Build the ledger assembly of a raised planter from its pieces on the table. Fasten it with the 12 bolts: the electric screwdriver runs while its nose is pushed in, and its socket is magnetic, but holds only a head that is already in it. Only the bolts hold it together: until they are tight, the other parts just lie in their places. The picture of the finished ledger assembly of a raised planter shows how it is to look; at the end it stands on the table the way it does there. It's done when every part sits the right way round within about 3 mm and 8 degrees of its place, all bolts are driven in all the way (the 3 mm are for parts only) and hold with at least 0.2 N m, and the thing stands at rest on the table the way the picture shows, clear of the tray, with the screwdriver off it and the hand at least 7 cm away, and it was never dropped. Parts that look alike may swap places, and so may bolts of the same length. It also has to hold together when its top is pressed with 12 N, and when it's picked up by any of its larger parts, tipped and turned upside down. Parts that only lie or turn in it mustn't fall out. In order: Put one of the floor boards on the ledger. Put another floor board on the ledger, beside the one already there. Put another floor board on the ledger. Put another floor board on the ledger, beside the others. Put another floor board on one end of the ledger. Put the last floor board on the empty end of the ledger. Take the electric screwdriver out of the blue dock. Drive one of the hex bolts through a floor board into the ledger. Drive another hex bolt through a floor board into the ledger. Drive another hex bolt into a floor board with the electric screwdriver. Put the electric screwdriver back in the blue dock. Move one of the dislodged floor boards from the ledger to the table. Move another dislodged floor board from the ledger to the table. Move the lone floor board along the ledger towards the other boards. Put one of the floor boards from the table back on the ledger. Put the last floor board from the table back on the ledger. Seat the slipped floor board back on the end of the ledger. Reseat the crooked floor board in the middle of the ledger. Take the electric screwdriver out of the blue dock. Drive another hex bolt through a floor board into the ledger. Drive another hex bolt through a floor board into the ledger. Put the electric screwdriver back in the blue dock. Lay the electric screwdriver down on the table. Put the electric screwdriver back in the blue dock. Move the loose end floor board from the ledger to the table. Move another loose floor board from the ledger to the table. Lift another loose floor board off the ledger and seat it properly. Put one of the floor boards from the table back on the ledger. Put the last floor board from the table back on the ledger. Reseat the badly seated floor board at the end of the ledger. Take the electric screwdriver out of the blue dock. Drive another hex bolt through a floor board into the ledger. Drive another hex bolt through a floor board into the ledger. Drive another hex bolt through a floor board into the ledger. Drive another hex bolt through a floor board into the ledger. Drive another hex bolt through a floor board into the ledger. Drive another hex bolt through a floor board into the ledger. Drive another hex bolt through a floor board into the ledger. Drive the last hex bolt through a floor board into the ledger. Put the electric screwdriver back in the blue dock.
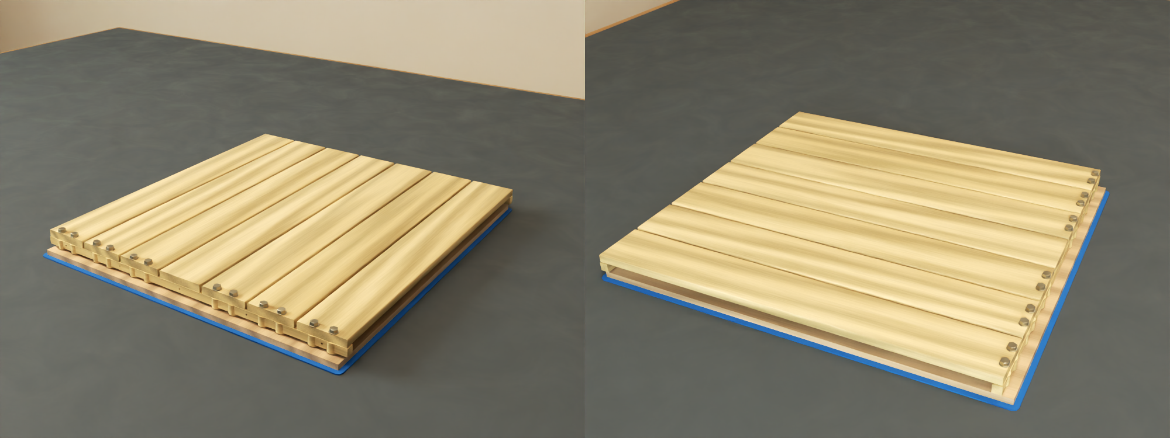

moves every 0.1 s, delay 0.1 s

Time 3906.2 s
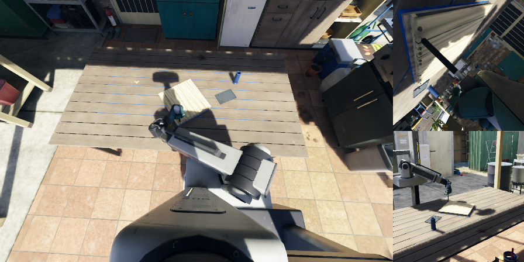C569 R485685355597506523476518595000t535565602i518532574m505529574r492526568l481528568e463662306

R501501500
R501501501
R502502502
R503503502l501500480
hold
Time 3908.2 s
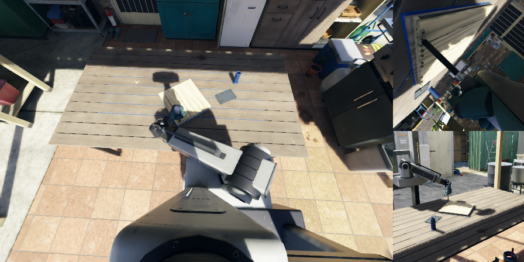C569 R486687355597507523476518595000t535565602i518532574m505529574r492526568l480527568e463663307

hold
hold
R502503502
hold
hold
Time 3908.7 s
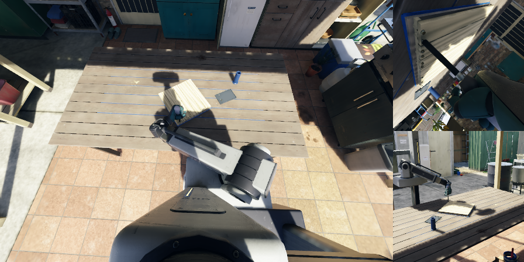C569 R486687355597507523476518595000t535565602i518532574m505529574r492526568l480527568e463663307

hold
hold
R502503501
hold
R501502501
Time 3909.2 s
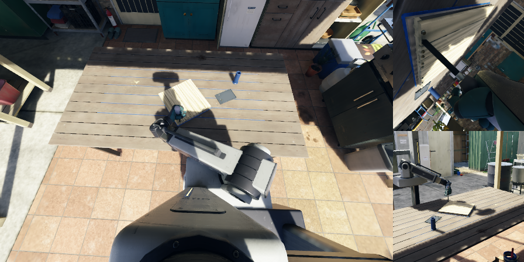C569 R486687355597507523476518595000t535565602i518532574m505529574r492526568l480527568e463663307

Rr501501489
R501503500
hold
Rl502501480
Rr500501489
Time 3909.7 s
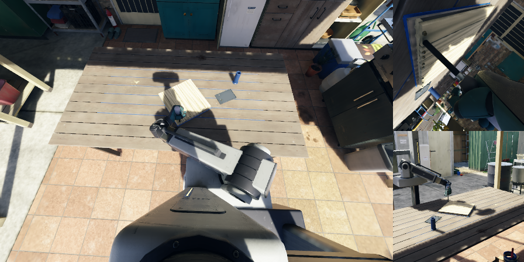C569 R486687355597507523476518595000t535565602i518532574m505529574r492526568l480527568e463663307

R501503501
hold
hold
R501503501
Rr500501489
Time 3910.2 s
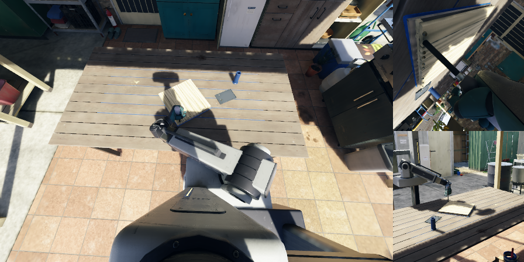C569 R486688355597507523476518595000t535565602i518532574m505529574r492526568l480527568e463664307

hold
hold
hold
Rt498503498
hold
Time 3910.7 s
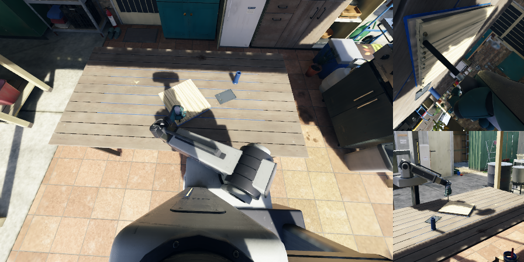C569 R486688355597507523476518595000t535565602i518532574m505529574r492526568l480527568e463664307

hold
Rt499503498
hold
R501503501
hold
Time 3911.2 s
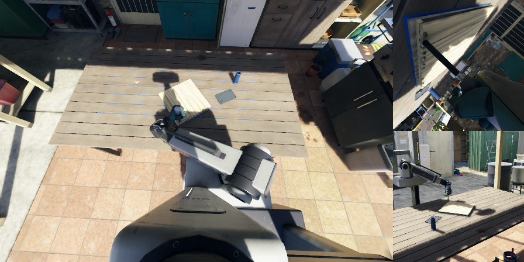C569 R486688355597507523476518595000t535566601i518532574m505529574r492526569l480528568e463664307

R501500501500500500500r500501488
hold
hold
hold
Rt499503499
